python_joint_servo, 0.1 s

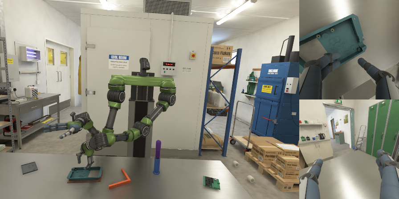R joints 26 15 127 37 -61 68, 647 -450 1088, 83 -55 -5, -55 -83 4, 126, tips 0 -75 145, 12 74 147, -12 74 147. L joints -43 51 48 55 -79 108, 511 -353 828, -13 -28 -95, -38 -87 31, 42, tips 0 30 146, 12 -29 147, -12 -29 147. Torso joints 470. Base. Camera 1473 0 1433, -98 5 -17, 4 100 6
right.servo_j([0.446, 0.262, 2.208, 0.643, -1.072, 1.191])
right.gripper.move(0.126)
right.move_thumb(0.000, -0.075, 0.145)
right.move_index(0.012, 0.074, 0.147)
right.move_middle(-0.012, 0.074, 0.147)
left.servo_j([-0.746, 0.888, 0.838, 0.956, -1.375, 1.884])
left.gripper.move(0.042)
left.move_thumb(0.000, 0.030, 0.146)
left.move_index(0.012, -0.029, 0.147)
left.move_middle(-0.012, -0.029, 0.147)
torso.move(0.470)
base.move(0.000, 0.000, 0.000)

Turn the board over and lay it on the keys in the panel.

right.move_thumb(0.000, -0.075, 0.146)
left.servo_j([-0.733, 0.846, 1.004, 0.926, -1.438, 1.982])
left.move_index(0.012, -0.028, 0.147)
